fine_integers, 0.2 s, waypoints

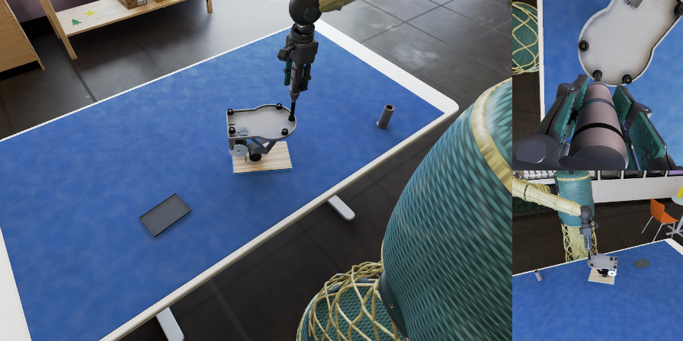R 656 67 344, 0 1 -100, 100 0 0, 34. Base. Camera -41 544 981, 55 -27 -79, -44 -90 0
65621,6712,34416,-22086,-22181,-115,3356,0,0,0

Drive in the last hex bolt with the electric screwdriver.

65636,6680,34116,-22087,-22177,-81,0,1,0,-2
